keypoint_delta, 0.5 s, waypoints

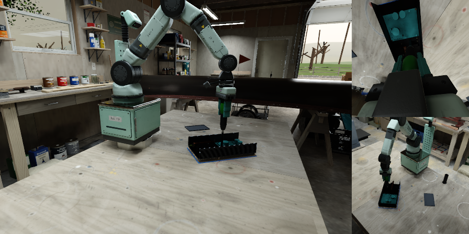R 224 213 859, 0 100 0, 25 -1 -97, 36. Camera 418, 0 26 97, 100 -1 0

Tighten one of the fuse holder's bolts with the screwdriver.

R500506500509500465491501534
